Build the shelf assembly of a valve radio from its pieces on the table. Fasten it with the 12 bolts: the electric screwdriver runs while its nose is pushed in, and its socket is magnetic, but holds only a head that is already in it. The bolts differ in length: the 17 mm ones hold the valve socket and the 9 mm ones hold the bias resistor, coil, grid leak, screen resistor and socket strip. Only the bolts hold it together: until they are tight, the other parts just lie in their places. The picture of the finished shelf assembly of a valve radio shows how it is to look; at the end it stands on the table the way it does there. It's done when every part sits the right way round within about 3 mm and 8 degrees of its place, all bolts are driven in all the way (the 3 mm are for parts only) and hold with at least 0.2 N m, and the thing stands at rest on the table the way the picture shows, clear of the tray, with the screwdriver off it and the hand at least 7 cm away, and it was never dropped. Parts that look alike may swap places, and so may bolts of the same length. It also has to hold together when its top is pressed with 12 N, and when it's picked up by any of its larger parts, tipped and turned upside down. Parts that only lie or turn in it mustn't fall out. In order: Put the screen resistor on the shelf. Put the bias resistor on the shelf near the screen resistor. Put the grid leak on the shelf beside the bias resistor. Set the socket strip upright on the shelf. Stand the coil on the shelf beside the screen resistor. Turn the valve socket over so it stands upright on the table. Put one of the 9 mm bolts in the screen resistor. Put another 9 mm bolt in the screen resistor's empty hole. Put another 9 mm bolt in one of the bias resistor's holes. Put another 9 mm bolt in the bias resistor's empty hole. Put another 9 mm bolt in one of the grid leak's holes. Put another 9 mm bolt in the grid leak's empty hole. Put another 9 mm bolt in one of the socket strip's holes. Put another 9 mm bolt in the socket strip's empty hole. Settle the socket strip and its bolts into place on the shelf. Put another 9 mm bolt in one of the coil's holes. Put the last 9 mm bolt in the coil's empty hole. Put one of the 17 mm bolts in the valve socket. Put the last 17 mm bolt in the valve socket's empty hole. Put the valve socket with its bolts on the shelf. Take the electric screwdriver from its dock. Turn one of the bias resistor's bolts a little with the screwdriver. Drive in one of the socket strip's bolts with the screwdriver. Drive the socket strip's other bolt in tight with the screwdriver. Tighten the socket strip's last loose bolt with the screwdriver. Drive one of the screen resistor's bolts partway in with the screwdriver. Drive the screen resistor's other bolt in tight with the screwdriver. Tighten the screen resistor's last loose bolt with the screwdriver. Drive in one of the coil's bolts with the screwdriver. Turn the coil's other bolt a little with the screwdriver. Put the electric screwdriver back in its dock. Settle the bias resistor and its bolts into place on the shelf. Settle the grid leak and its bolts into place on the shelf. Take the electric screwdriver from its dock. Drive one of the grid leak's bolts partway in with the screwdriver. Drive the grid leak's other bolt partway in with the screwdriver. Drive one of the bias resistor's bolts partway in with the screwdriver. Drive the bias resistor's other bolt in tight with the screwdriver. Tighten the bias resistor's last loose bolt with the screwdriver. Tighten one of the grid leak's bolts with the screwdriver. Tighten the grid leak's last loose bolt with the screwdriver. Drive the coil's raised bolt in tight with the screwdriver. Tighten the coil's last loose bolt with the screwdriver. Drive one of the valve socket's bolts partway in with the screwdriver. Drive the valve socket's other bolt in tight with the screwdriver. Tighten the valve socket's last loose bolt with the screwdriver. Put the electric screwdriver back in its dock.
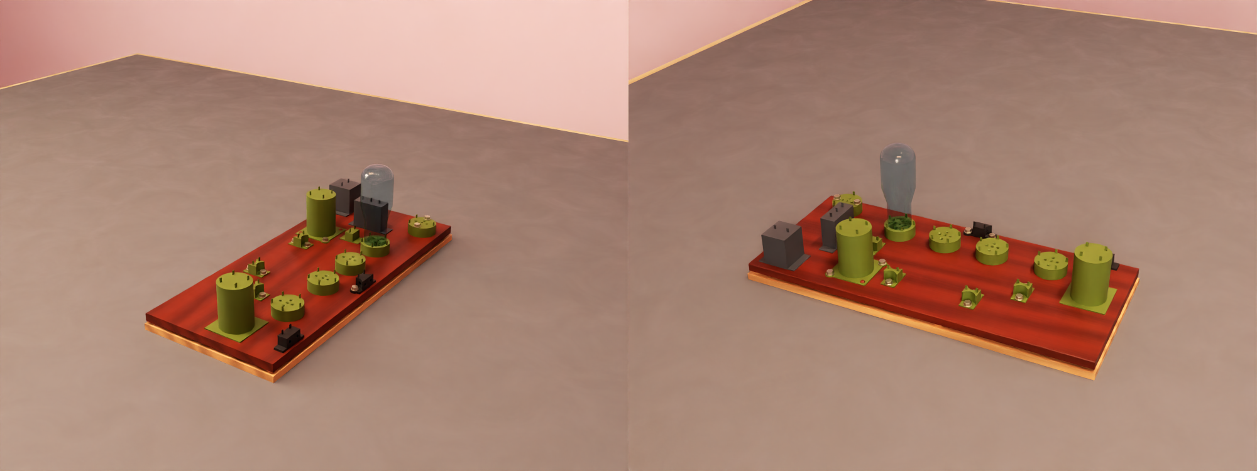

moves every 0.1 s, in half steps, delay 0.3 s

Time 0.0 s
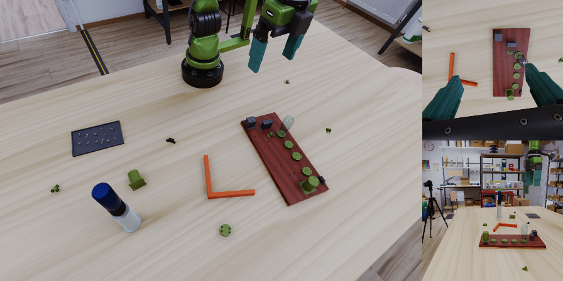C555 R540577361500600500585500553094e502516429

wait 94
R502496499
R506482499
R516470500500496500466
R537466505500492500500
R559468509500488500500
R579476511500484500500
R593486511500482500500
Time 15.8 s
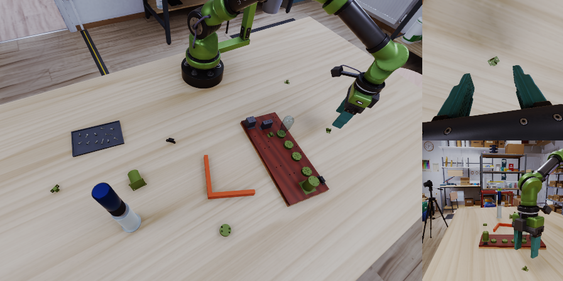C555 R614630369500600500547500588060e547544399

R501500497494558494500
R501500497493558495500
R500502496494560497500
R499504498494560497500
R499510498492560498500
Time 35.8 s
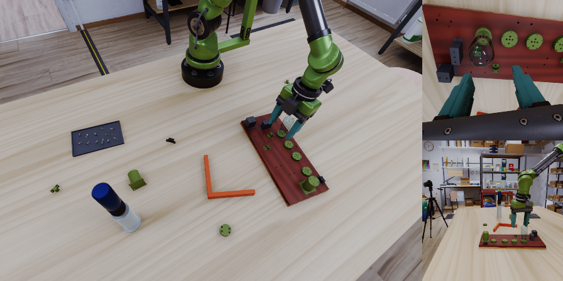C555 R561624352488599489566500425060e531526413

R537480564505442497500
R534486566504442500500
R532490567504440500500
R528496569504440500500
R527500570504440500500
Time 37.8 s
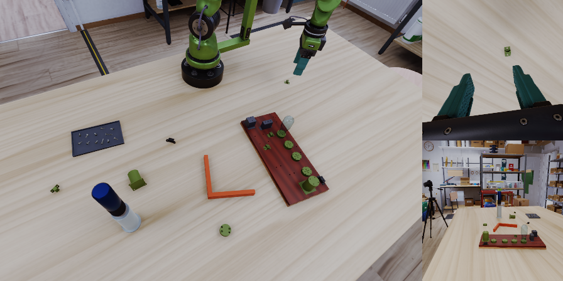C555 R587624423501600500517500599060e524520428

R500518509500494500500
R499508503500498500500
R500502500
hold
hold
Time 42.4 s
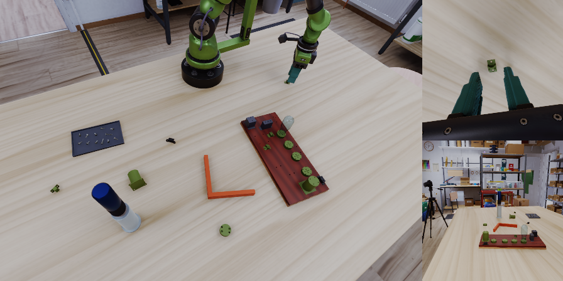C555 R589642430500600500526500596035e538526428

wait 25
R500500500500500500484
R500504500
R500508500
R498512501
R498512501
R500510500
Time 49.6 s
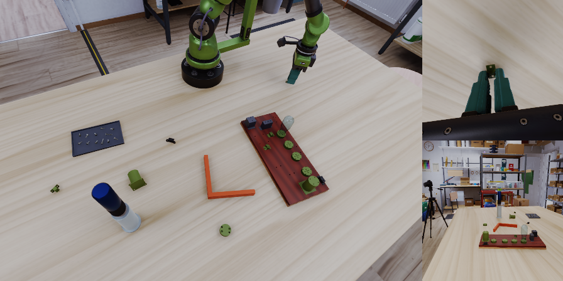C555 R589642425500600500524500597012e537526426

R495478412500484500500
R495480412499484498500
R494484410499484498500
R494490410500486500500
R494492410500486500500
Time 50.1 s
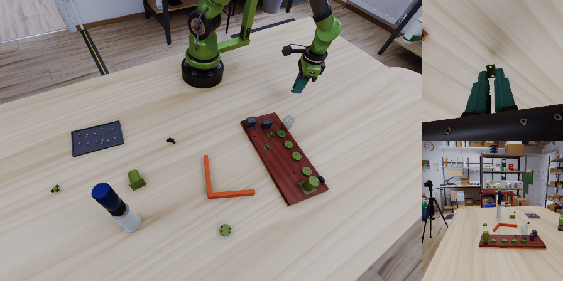C555 R588635404501600501510499599012e532525418

R491492409499484498500
R489490408499484498500
R489494408499484498500
R487498409498484501500
R482502412498484501500
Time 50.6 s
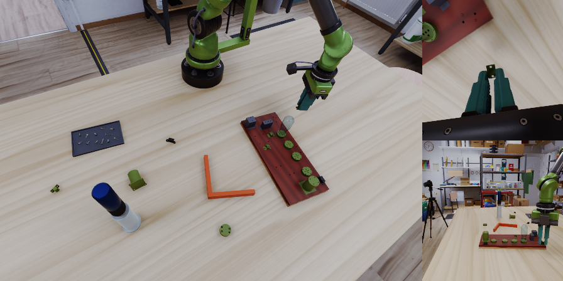C555 R586632379502600501496499600012e530527408

R476504415500486500500
R467506418500484500500
R459508420498484501500
R450510425498484501500
R446514431498484501500
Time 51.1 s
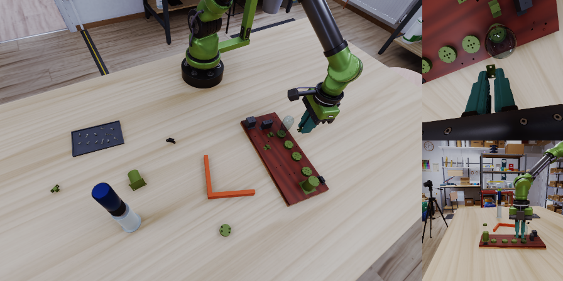C555 R581631355502600501481499598012e529532396

R452520442498486501500
R460522451498490501500
R469524464498494501500
R479522478500496500500
R488518491500496500500
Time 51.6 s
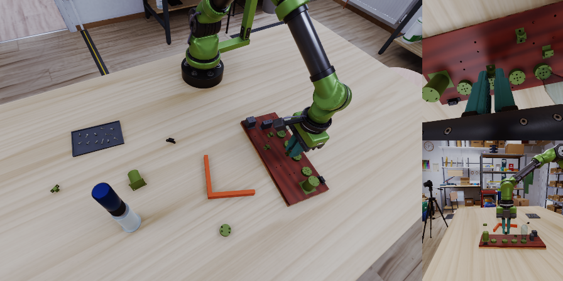C555 R568635336501600501467500594012e525538386

R495512496
hold
R500502500
hold
hold
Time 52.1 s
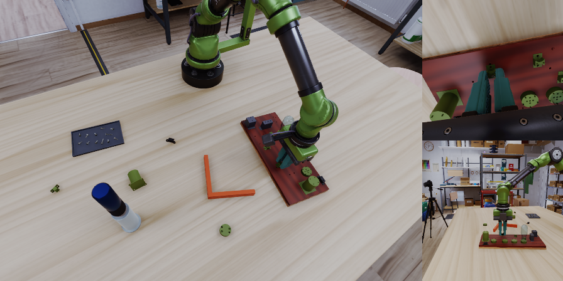C555 R563640330501600500462500593012e523541382

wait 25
R500502500
R500506500
R500508500499498503500
hold
hold
R499500498
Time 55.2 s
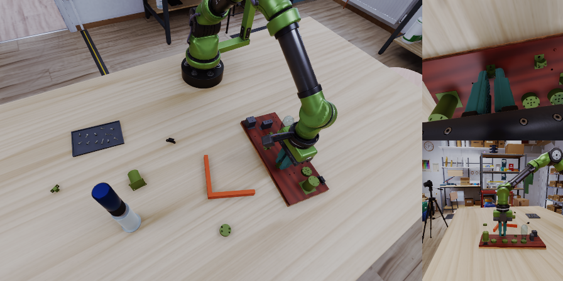C555 R563641330500600500462500593012e523541382

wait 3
R500502500
hold
R500502500
R500502500500500500515
R500502500500500500504
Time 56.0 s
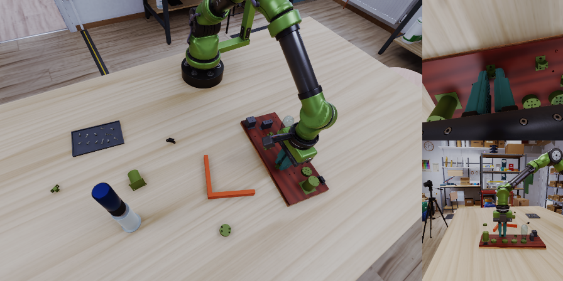C555 R563642330499600500462500592012e524542382

hold
hold
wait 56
R497492499500502500500
R496480497500504500540
R479474495500512500540
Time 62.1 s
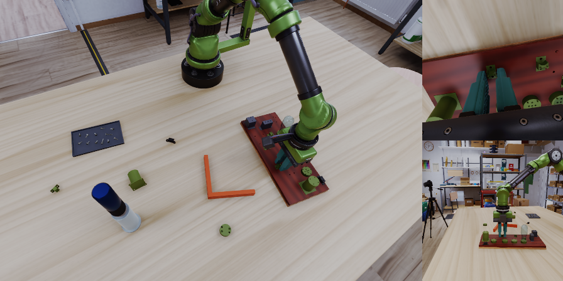C555 R563642330499600500462500592016e524542382

R455476493500524500540
R432480489502536499540
R419484485502544499540
R413486486500548500540
R411488487500548500540
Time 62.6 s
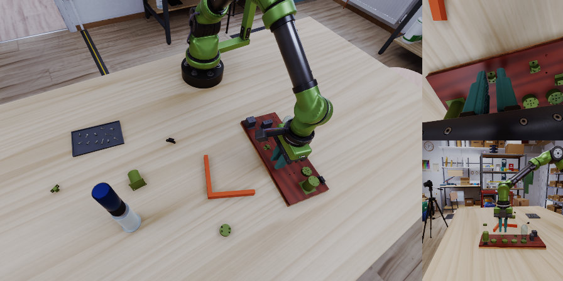C555 R556637329500600500474500597016e521539384

R409490488500548500529
R407490489500548500500
R409492488500548500500
R411494487500546500500
R409496488501546502500
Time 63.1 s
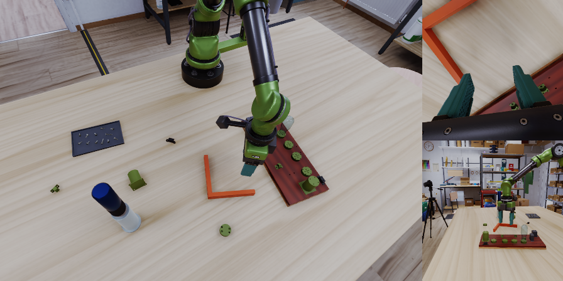C555 R532633325500600500519500598060e512533387

R410494490501548502500
R410494490500548500500
R408496491500546500500
R408498491500546500500
R412498489500546500500
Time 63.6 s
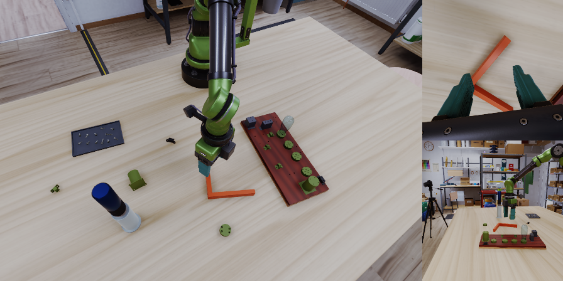C555 R508632322500600500560500580060e505532387

R413498491501546502500
R414498492501548502500
R413496491500548500500
R412496489500546500500
R412494489500546500500
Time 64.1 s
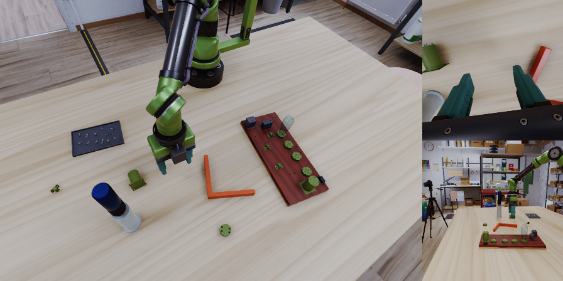C555 R483631320500600501589500546060e498533385

R411492492500548500500
R411492492498548501500
R410492490499546503500
R410492490501546502500
R408492491500546500500
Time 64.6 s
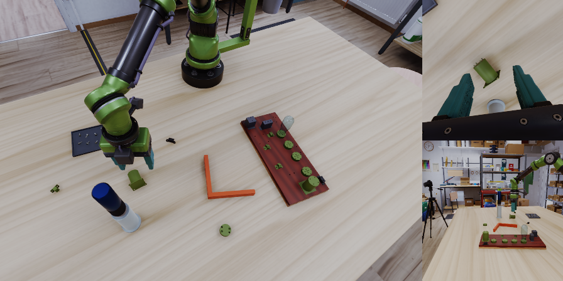C555 R459629317501600501600499503060e490538381

R408494491500548500500
R410494490500548500500
R417498490500542500500
R427500492498536501500
R442504493498530501500
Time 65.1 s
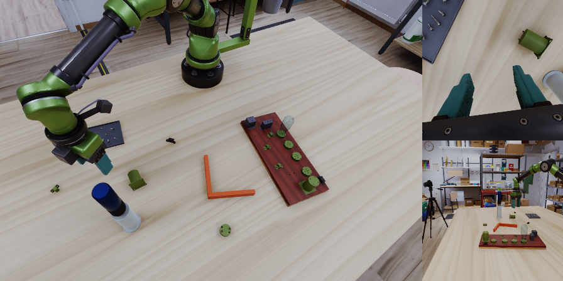C555 R434627315500600501591500459060e480547375

R456506494500524500500
R469508497500516500500
R481508499498508501500
R492508498
hold
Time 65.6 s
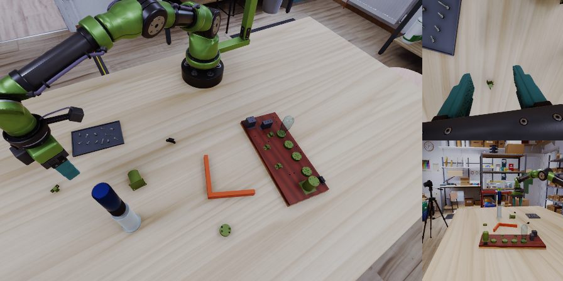C555 R418628313501600501575500434060e468560371

R500500500500500500500
hold
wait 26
R500490500500502500500
R499478498498506501484
R494474494495520503500
